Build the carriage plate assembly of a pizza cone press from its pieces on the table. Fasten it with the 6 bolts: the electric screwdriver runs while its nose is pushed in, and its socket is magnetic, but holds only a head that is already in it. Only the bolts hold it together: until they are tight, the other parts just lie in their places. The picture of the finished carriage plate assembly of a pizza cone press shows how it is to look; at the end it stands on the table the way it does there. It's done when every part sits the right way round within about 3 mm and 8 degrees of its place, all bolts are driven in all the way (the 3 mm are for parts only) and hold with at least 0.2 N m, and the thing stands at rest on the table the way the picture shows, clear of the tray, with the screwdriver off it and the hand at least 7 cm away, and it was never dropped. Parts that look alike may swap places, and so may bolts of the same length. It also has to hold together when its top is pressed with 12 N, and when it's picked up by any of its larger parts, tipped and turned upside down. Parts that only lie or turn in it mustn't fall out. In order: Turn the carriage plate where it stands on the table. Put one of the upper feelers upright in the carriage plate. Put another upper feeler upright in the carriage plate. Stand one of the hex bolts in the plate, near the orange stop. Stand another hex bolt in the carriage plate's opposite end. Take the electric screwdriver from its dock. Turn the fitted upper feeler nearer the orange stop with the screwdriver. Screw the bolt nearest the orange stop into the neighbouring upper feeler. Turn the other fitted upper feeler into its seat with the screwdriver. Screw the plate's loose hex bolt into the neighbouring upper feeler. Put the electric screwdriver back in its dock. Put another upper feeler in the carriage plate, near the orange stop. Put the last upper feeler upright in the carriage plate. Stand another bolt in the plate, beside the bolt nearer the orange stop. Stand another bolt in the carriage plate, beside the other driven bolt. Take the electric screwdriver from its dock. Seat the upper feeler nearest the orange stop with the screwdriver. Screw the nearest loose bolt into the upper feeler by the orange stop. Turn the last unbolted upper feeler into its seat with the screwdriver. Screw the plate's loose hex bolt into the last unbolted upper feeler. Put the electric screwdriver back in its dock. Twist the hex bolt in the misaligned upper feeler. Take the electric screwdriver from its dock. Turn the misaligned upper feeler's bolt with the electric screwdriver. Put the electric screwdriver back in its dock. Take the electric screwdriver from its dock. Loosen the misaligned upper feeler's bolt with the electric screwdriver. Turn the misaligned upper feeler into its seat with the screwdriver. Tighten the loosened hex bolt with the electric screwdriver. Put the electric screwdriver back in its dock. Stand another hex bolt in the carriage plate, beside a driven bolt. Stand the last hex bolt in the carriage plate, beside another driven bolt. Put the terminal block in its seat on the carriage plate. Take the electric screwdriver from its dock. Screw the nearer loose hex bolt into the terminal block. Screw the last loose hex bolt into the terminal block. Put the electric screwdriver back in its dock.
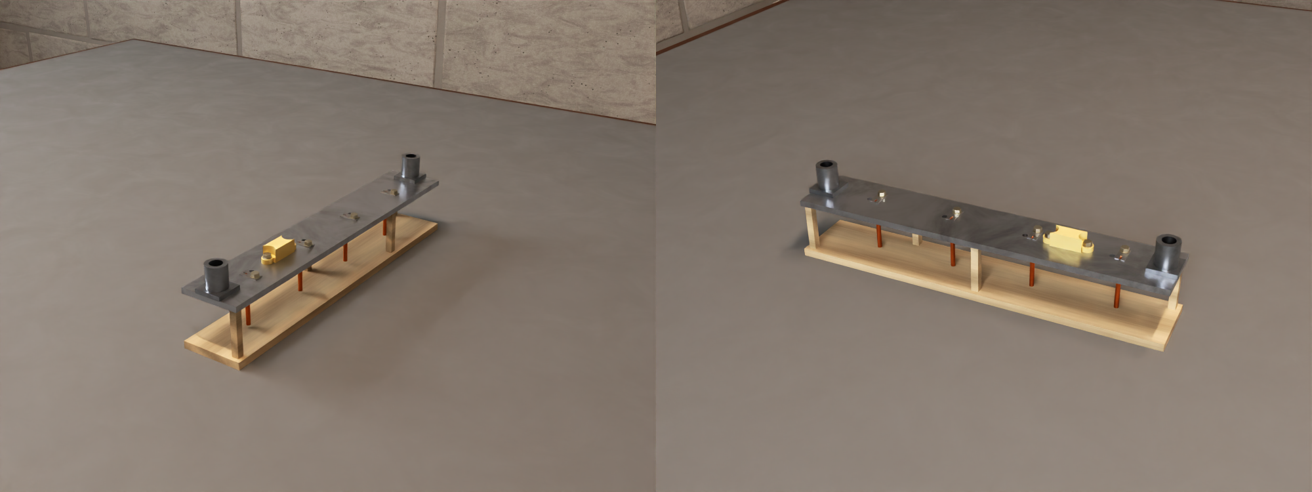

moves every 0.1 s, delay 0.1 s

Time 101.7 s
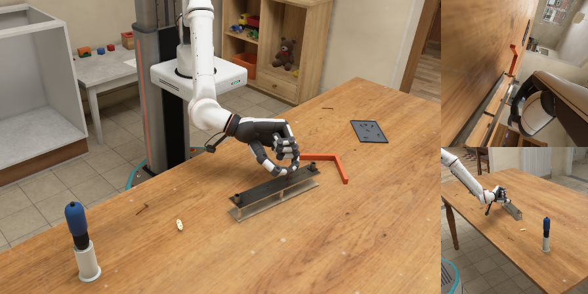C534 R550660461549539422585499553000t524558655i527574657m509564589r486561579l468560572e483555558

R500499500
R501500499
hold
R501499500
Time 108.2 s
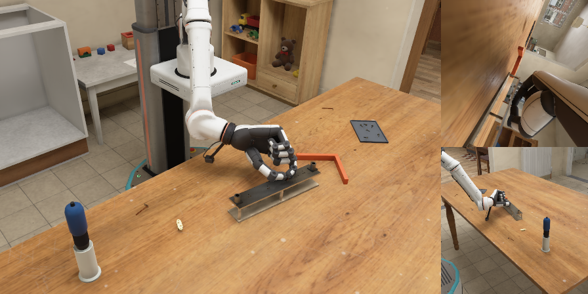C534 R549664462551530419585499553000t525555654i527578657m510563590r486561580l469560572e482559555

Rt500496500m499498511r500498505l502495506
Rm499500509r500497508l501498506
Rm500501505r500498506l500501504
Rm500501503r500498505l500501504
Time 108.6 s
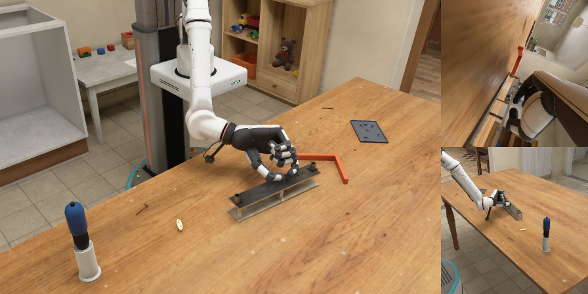C534 R549664462551530419585499553003t524549654i526585657m509561602r486559587l470555579e482559555

Rm500500502r500500503
hold
Rm500500501l501499501
hold
Rl500499501
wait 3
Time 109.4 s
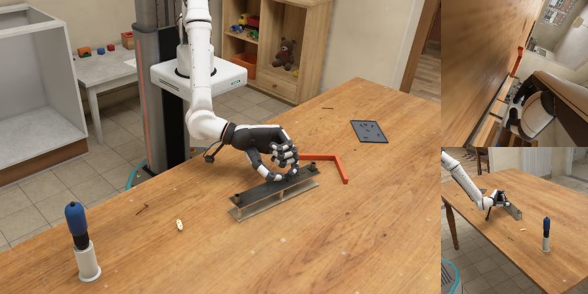C534 R549664462551530419585499553003t524549654i526585657m509562605r486557594l470555584e482559555

R498499503
R497499505
R496498507
R495496509i500498499
R493493511t500503499i500496498m500500498r500500498l501500499
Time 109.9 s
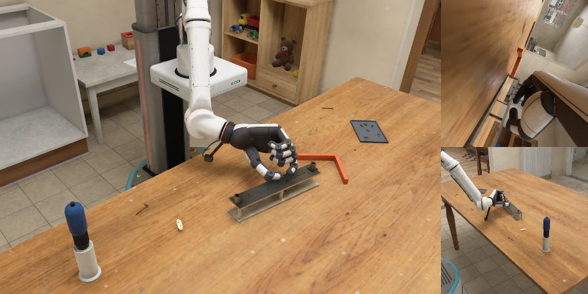C534 R548664463551530419585499553003t524549654i526585657m509562605r486557594l469555585e481558555

R494491510i500496498m500500495r500500496l501501496
R496491507t500504499i500496498r500500496
R498494505m500500495r500500496l501501496
Rt500499501i500502501m500500499r500500499l501500500
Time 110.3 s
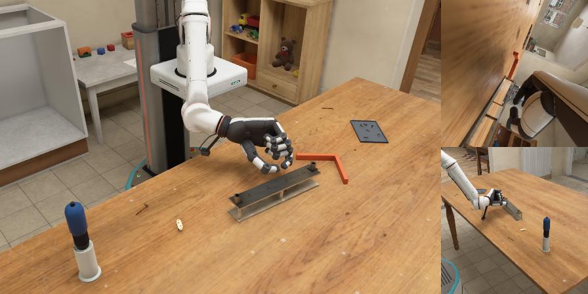C534 R545661467551530419585499553000t524552653i526581655m509562601r486557590l470556581e480554558

R500498501m500499505r500500503l500500503
Rm500499505r500500503l500499502
Rm500500503r500500503l500500503
Rm500501502r500500502l500500502
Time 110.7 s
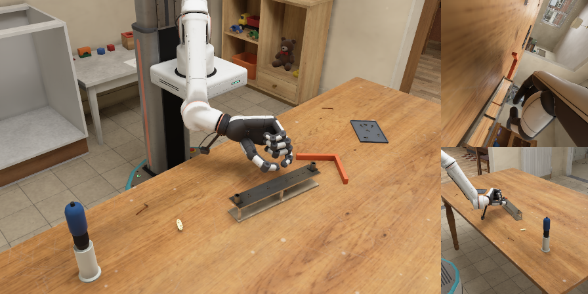C534 R545660467551530419585499553000t524551654i526582656m509561602r486557591l470556582e480554559

Rl500500502
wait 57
R500498501
R500495501
R497492500
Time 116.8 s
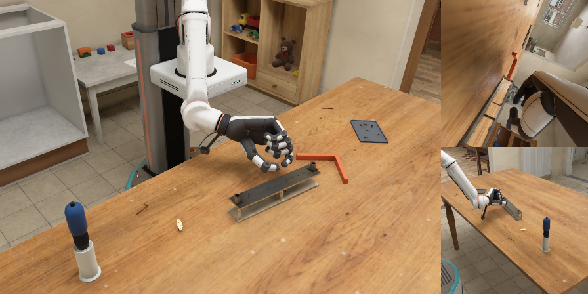C534 R545660467551530419585499553000t524551654i526583656m509561605r486557593l470556585e480554559

R488492498498497503500
R480495496496493506500
R476498496495490508500
R475500496494488510500
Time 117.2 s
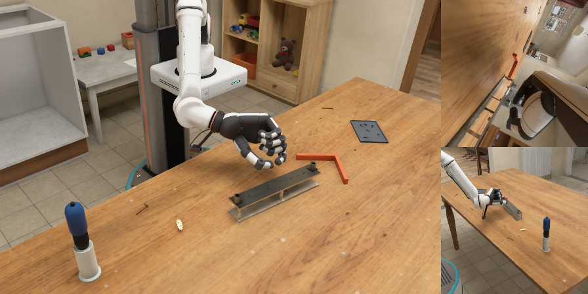C534 R540658466554530422581506558000t524551654i526583656m509561605r486557593l470556585e477552560

R474502496493487511500
R474503496493487512500
R475503495494487512500
R475502494494487512500
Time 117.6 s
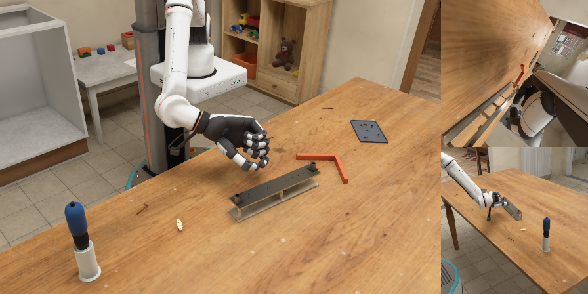C534 R529660465564532430565525571000t524551654i526583656m509561605r486557593l470556585e472554558

R476503494494488513500
R475503495494488513500
R476502495495488513500
R476502495495489514500
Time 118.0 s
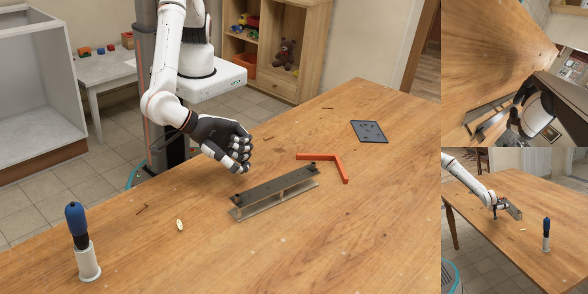C534 R518662464570538440545542579000t524551654i526583656m509561605r486557593l470556585e469557557

R479501495495489514500
R480500496496489514500
R479501497496489515500
R479503497496489515500
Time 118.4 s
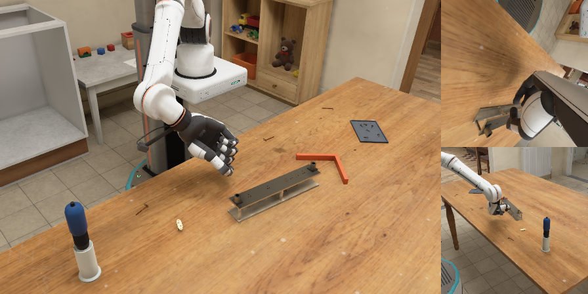C534 R508663462571549450521554581000t524551654i526583656m509561605r486557593l470556585e469558556

R480503496497489515500
R480503495498489515500
R480502495498489516500
R480503496498489516500
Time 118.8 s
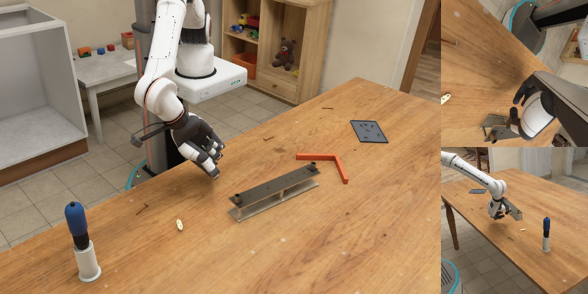C534 R498666461567562459494560580000t524551654i526583656m509561605r486557593l470556585e470560554

R481502497498490516500
R481502497498490516500
R480501496499490516500
R479502496499490516500
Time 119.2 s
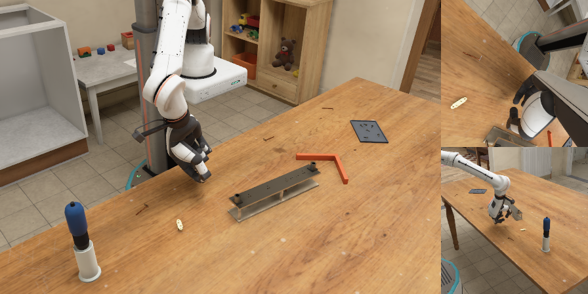C534 R490668460559574467471558576000t524551654i526583656m509561605r486557593l470556585e472562553

R479502497499490517500
R480501497500491517500
R479501496500491517500
R479501495501491517500
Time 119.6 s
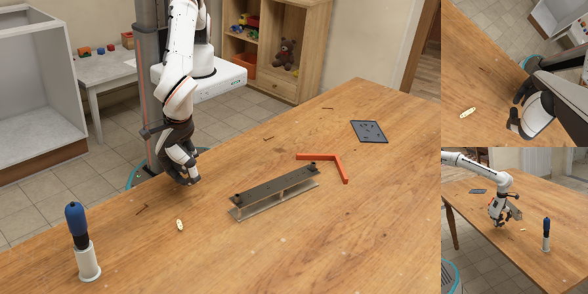C534 R479669458544586474447548569000t524551654i526583656m509561605r486557593l470556585e475564551

R480501495501491517500
R480502495501491517500
R480502496501491517500
R481503498502491517500
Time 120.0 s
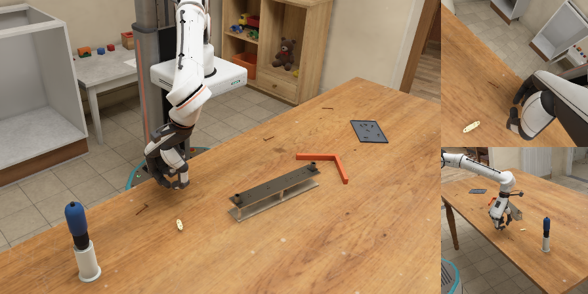C534 R467671456523595482425530560000t524551654i526583656m509561605r486557593l470556585e479568549

R481502498502491517500
R481503498502492516500
R482504498501494514500
R484506499501497511500
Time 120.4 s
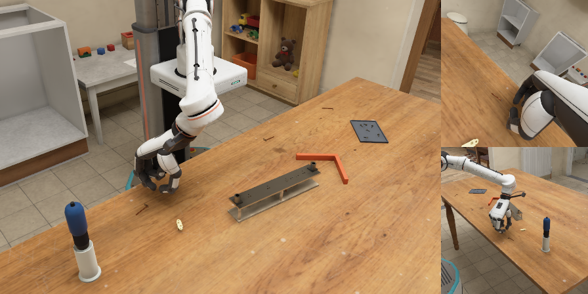C534 R459672455505599486415511551000t524551654i526583656m509561605r486557593l470556585e482572547

R490507500500499506500
R496506501
hold
hold
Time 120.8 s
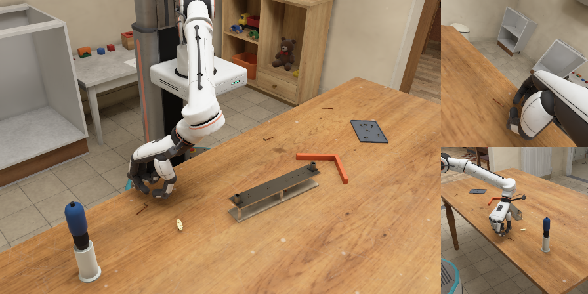C534 R454675454496599487412503548000t524551654i526583656m509561605r486557593l470556585e482574545

hold
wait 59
R500499500
R499500498500499500500
R498501495
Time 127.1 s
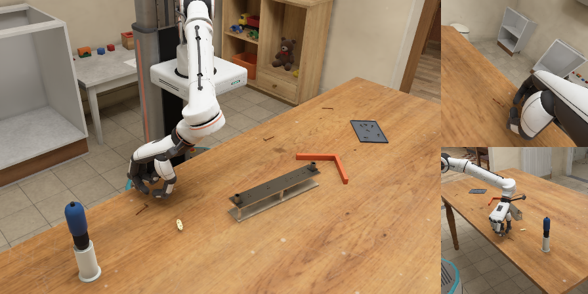C534 R454675454496599487412503548000t524551654i526583656m509561605r486557593l470556585e482574545

R495502490
R492503486500499500500
R493505486
R495505489500499500500
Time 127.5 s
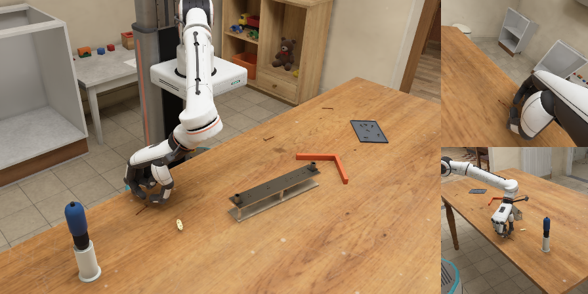C534 R451677449496599487412502547000t524551654i526583656m509561605r486557593l470556585e482581543

R497505494
R498505497
R500504500
R500504502
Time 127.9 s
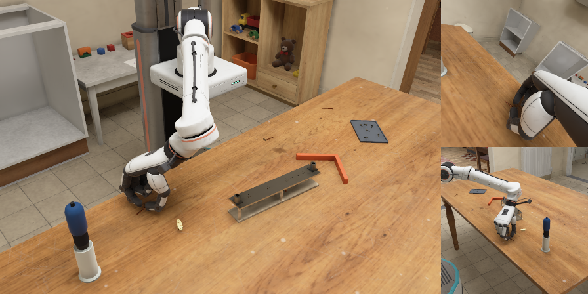C534 R450679446496599488411502546000t524551654i526583656m509561605r486557593l470556585e481587540

R500503502
R501501501
R501500501
hold
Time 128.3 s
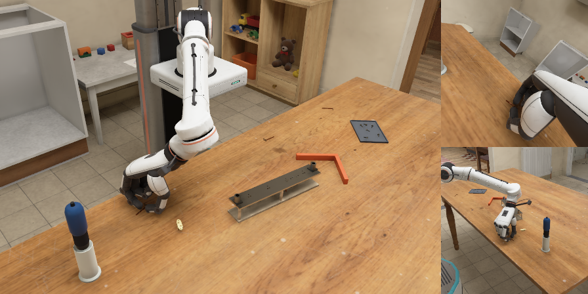C534 R450681446496599488411502546000t524551654i526583656m509561605r486557593l470556585e481588540

Rt500499501
Ri499500501
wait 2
Rt500500501i500499501
Rt500504500i501495500
Rt500505500
R500499501i501494500
R500499501t500504500i500495500
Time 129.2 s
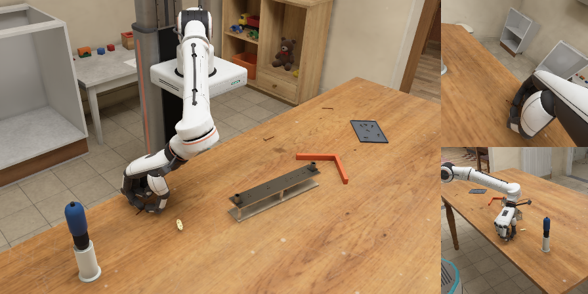C534 R450681446496599488411502546000t525554655i526579657m509561605r486557593l470556585e481588540

Rt500503500
Rt500504500
Rt500500499i500498499
Rt500501498i501497498m500500496r500500496l500500497
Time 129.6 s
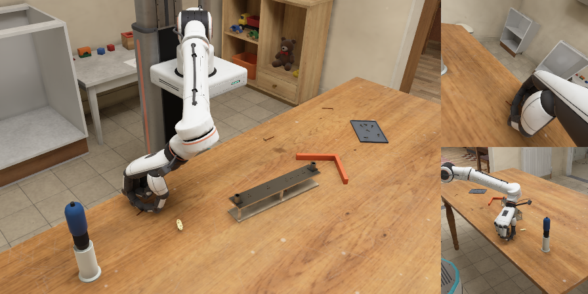C534 R450681446496599488411502546000t525557655i526576657m509561605r486557593l470556585e481588540

Rm500499495l501500496
Rt500502499i500497499r500500496
Rm500500495r500500496l501501496
Rm500500496r500500496
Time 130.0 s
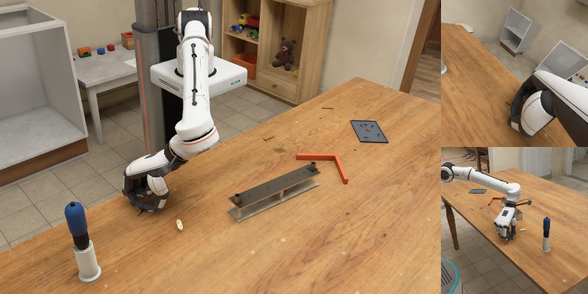C534 R450681446496599488411502546000t524557654i527574656m509561600r486557589l470556581e481588540

Rm500501496r499501496l500501497
Rm500501497l500501498
Rr499502498l500501498
R500498501
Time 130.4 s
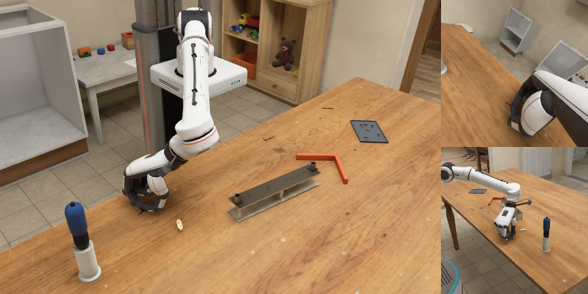C534 R450681446496599488411502546000t524557654i527574656m509562595r486558585l470557577e481588540

R501496501m500501499
R501492501t501503499
R501488501
R500487502
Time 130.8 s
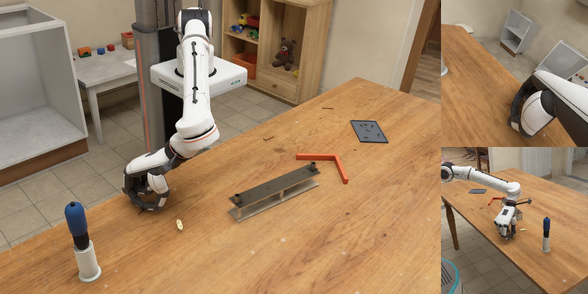C534 R450679446496599488411502546000t524557654i527574656m510563594r486559584l469558576e481587540

R500488502
R500492502
R500496501500499501500
hold
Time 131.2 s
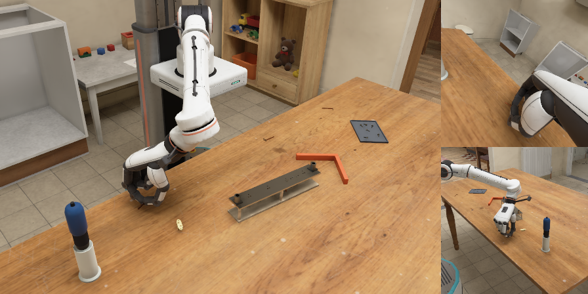C534 R450675446496599488411502546000t524557654i527574656m510563594r486559584l469558576e481584541

hold
hold
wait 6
R500498502
R500495502
